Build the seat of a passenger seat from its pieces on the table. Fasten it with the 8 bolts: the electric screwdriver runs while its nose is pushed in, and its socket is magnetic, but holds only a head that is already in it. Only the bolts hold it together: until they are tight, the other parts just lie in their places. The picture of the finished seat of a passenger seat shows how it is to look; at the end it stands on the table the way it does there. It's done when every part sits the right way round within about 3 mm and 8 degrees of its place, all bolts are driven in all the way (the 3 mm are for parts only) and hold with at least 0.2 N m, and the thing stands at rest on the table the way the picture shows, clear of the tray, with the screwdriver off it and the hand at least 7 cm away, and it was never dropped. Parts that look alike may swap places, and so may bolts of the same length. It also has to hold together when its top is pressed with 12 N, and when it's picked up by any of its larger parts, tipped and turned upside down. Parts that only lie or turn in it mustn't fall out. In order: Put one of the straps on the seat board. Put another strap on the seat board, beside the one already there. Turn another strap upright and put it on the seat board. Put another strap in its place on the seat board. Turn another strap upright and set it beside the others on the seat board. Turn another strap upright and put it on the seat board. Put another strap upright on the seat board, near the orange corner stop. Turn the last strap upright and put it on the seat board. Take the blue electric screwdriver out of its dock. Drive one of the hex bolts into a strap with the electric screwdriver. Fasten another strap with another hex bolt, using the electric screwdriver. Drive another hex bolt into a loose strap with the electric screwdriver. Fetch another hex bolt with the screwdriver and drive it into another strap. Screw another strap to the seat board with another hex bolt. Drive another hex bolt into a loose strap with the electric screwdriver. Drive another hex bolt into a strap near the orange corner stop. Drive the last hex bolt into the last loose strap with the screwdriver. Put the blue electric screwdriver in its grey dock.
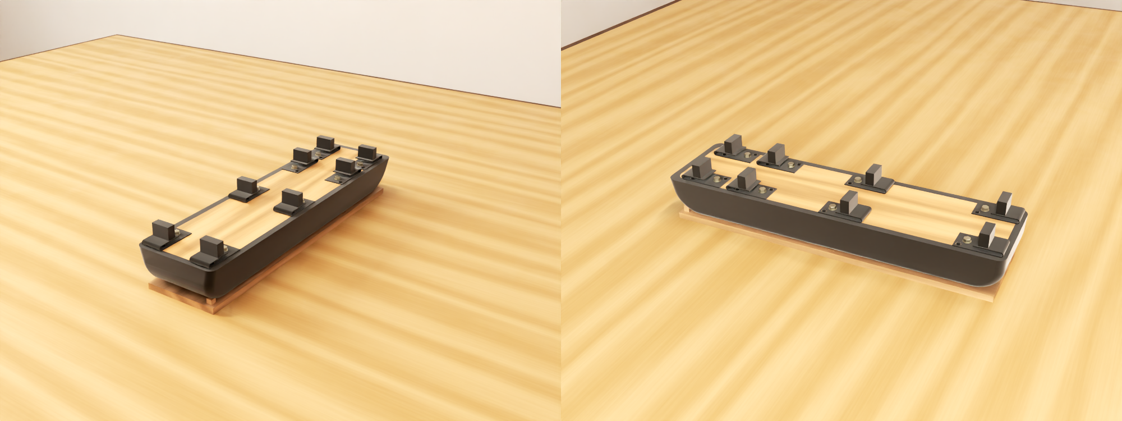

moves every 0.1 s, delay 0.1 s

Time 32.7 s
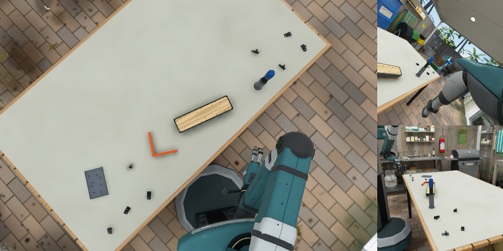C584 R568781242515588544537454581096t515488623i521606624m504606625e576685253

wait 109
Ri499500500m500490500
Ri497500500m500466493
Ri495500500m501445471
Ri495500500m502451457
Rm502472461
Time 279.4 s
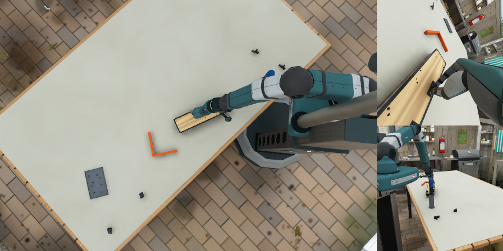C584 R514831305490596527408501462000t515534625i517554626m506545566e587702305

R503495501t500495500i499510500m500500502
R505492502500501500500t500497500i499509500
R506490503t500498500m500498505
R508490503
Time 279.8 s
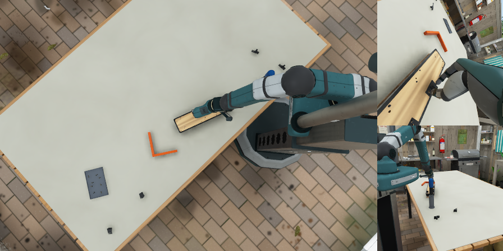C584 R515829305490596527407501462009t515529625i516562626m507544567e588700306

R507492503i499501500m500500505
R506495503m500500502
R503497502m500500502
Rm500500502
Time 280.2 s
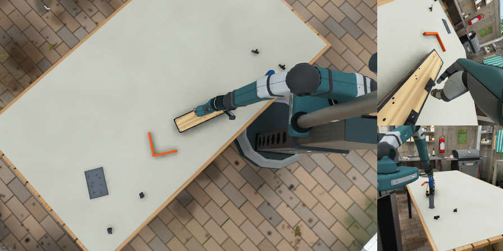C584 R518826306490596527407501463010t515529624i515565626m507543573e590696306

hold
hold
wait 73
R501499501499502500500
R503499503498503499500
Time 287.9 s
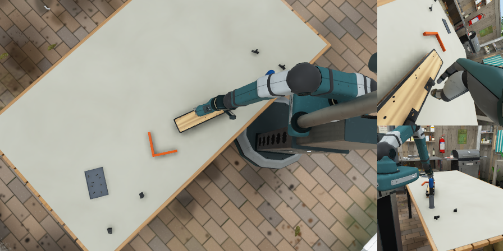C584 R518825306490596528407501463010t515529625i515565626m507543574e590696306

R506498506496506497500
R508498509494510495500
R510497513493512495500
R511497515492514494500
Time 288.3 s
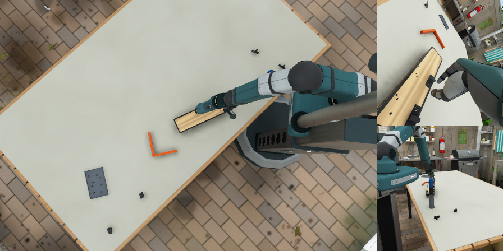C584 R521825309496597523404503471010t515529625i515565626m507543574e591694308

R512498516492516494500
R512499516492516493500
R512498516492516493500
R512497515492516494500
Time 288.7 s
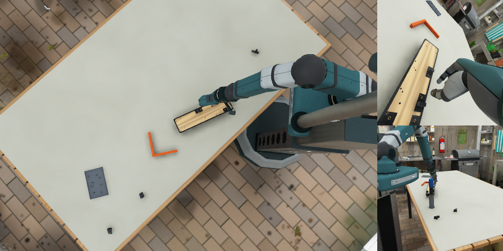C584 R526824314509599510401510493010t515529625i515565626m507543574e592692312

R513498515493516494500
R513498516493516494500
R512497516493516494500
R512497516494517494500
